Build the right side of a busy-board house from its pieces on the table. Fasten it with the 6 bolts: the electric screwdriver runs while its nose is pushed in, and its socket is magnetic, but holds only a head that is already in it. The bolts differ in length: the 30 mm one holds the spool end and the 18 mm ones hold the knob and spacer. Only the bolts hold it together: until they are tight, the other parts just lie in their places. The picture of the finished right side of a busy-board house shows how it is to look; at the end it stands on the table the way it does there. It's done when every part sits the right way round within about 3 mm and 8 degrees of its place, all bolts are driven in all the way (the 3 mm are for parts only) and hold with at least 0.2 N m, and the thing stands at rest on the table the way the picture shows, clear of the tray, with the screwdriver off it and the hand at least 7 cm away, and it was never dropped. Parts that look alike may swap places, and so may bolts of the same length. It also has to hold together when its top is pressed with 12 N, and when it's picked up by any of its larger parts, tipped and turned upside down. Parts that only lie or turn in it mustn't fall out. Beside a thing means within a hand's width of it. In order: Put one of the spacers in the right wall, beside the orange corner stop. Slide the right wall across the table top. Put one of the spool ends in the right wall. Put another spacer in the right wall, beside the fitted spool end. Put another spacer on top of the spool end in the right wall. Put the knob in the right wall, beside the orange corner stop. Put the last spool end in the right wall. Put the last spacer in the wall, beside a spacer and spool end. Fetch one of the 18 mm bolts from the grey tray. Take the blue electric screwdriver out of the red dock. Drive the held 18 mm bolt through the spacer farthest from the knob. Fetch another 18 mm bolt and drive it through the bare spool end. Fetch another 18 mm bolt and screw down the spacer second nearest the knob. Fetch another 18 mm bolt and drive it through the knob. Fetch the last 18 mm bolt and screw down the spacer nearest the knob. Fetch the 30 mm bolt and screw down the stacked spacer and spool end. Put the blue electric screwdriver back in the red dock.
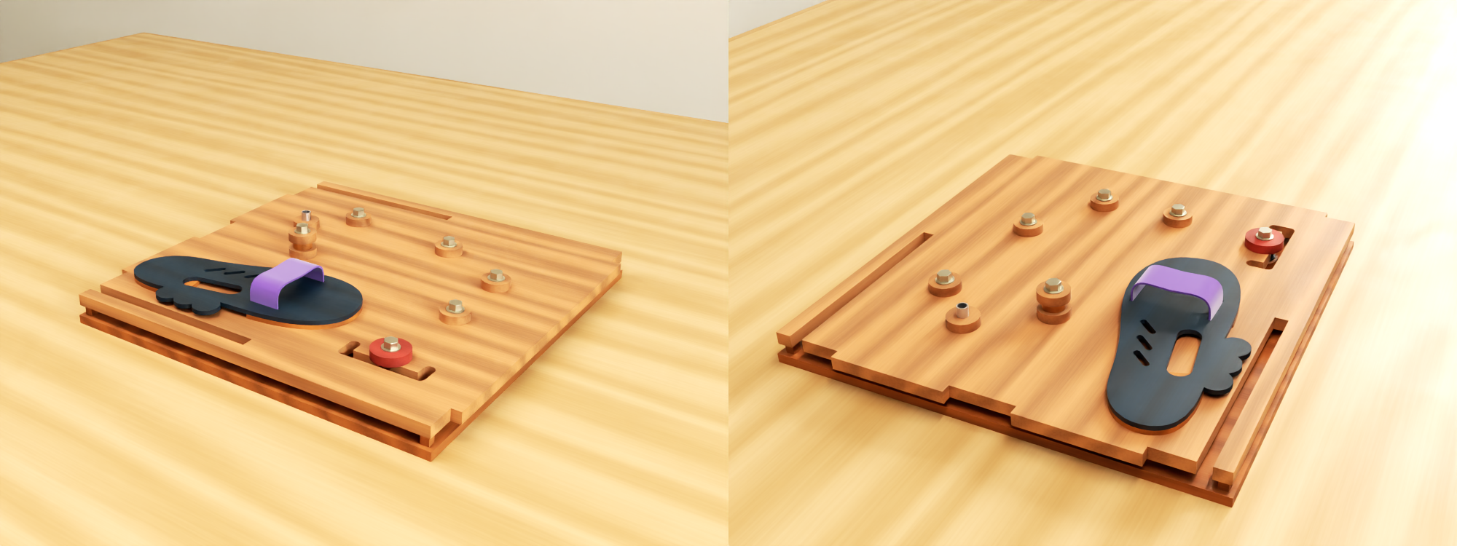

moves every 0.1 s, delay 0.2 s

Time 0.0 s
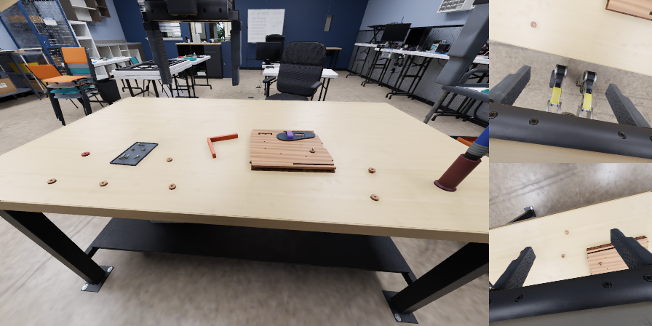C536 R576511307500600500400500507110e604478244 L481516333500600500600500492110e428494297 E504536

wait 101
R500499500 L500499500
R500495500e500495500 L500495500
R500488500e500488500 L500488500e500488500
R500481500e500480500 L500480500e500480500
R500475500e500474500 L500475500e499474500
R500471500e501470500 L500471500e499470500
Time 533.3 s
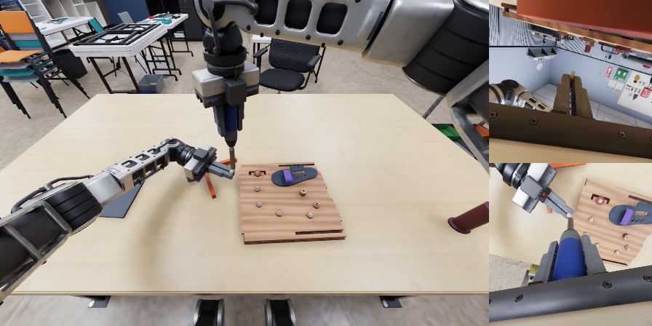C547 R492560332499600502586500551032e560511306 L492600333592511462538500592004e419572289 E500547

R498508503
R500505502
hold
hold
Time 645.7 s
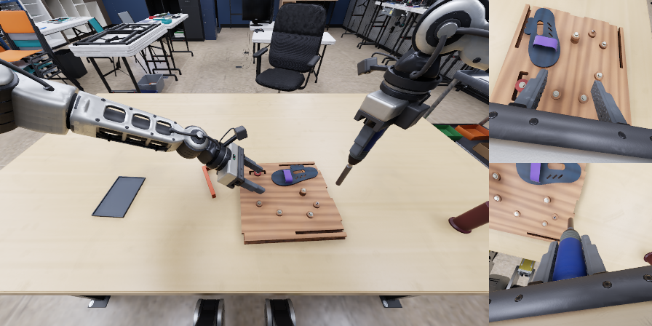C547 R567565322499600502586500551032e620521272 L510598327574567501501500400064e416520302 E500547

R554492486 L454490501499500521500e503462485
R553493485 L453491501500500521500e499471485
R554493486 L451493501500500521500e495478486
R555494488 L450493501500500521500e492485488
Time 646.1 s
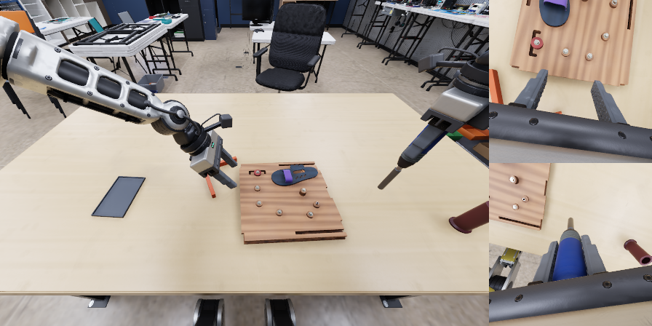C547 R592561317499600501586500551032e627524256 L491593328552585500501499400064e417500296 E500547

R554495489499500499500 L451493501500500521500e490490489
R554495490 L452493501500500521500e489494490
R555495489 L452494502500500520500e490498492
R556496488 L457495502500500517500e489501494
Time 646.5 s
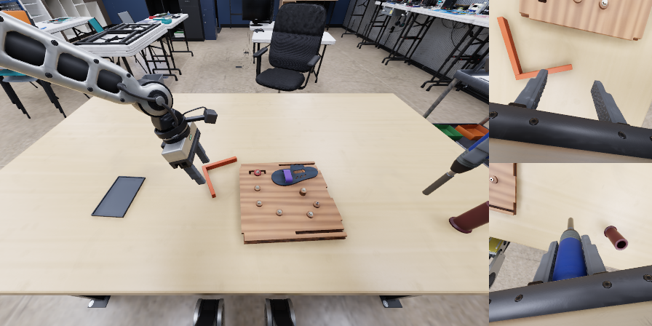C547 R615559311499600501586500551032e630526244 L470590328525597500501500400064e413493290 E500547

R557497488 L465495502500500512500e486505494
R553500489 L477497501
R545504492 L489499501500500503500
R532511496
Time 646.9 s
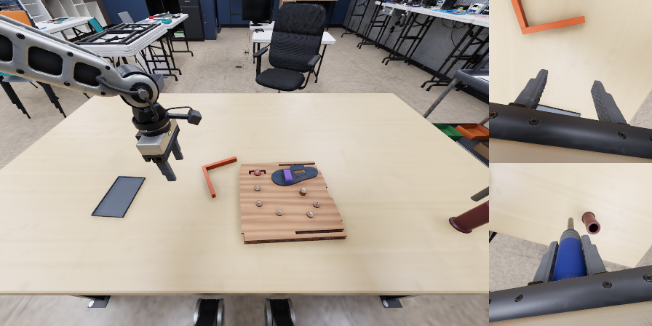C547 R639558306500600500586500551032e630528239 L453587328503600500501500400064e407493287 E500547

R515523500
R503532502
R499535501
R500532499
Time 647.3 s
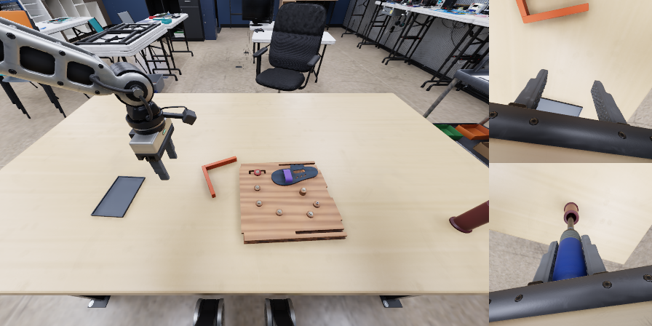C547 R653563304500600500586500551032e630528238 L450587328500600500501500400064e406493286 E500547

R501527499
R501519499
hold
hold
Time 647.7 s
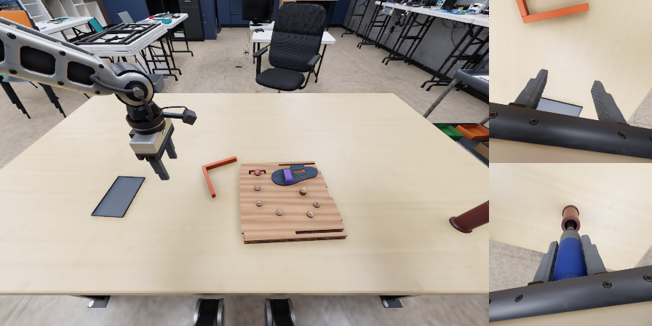C547 R653577304500600500586500551032e631529236 L450587328500600500501500400064e406493286 E500547

hold
R500499500
hold
hold
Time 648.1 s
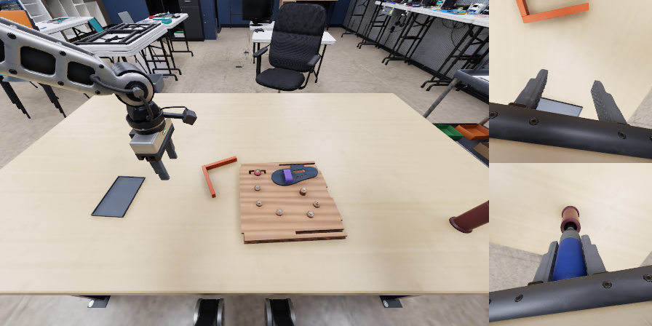C547 R653579304500600500586500551032e631529235 L450587328500600500501500400064e407493286 E500547

R499502500
R499508501
R500512501
R500512501
R500510501
R500508500
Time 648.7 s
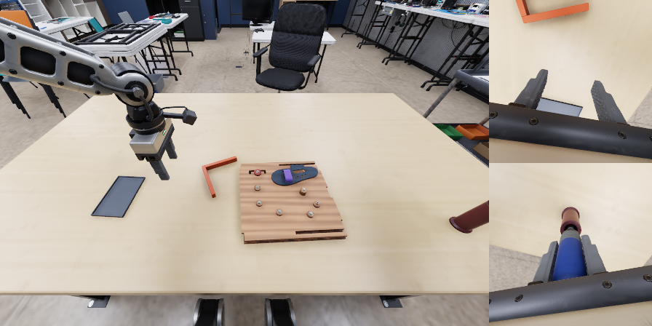C547 R653583304500600500586500551032e631530235 L450587328500600500501500400064e407493286 E500547

R500506500500500500524
hold
hold
hold
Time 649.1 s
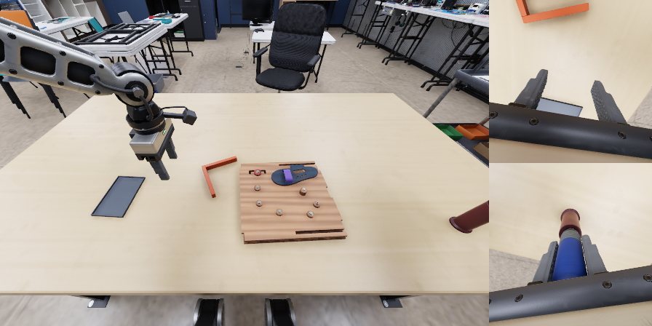C547 R653587304500600500586500551046e631530236 L450587328500600500501500400064e407493286 E500547

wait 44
R500499500
R500492500
R499483501
R498472500
R498462500
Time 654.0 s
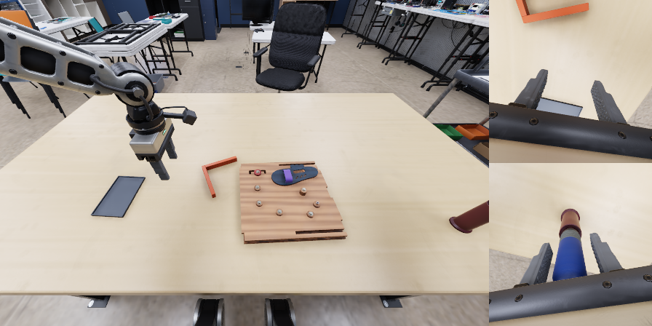C547 R653585304500600500586500551056e631530236 L450587328500600500501500400064e407493286 E500547

R499459500
R500461500
R500469500
R500478500
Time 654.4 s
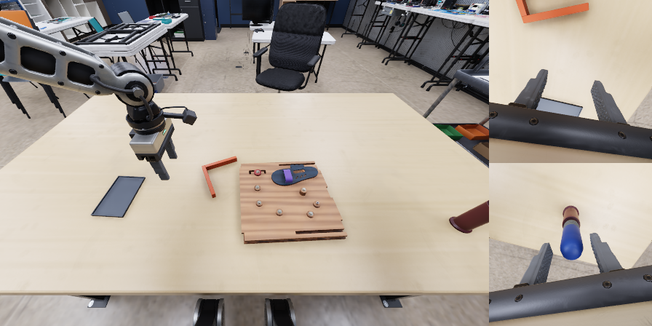C547 R653571304500600501586499551056e631529237 L450587328500600500501500400064e407493286 E500547

R501489499
hold
R500500500
hold
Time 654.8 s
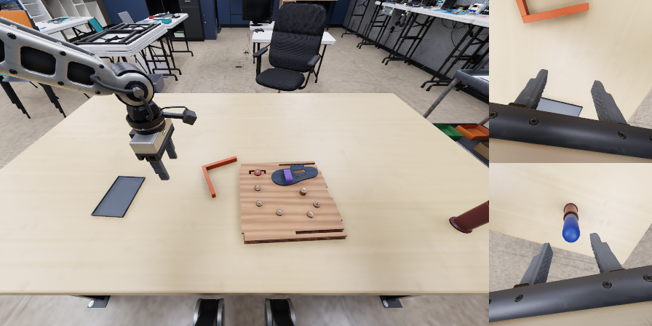C547 R653561304500600500586500551056e630528239 L450587328500600500501500400064e407493286 E500547

hold
hold
hold
hold
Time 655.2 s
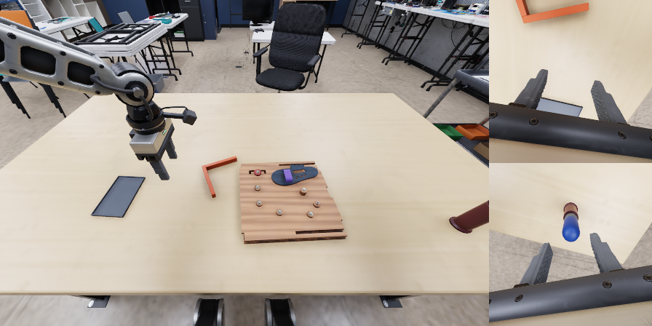C547 R653561304500600500586500551056e630528239 L450587328500600500501500400064e407493286 E500547

hold
hold
hold
hold
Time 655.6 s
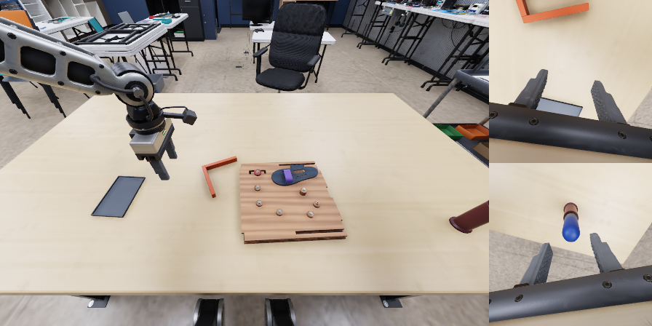C547 R653561304500600500586500551056e630528239 L450587328500600500501500400064e407493286 E500547

done
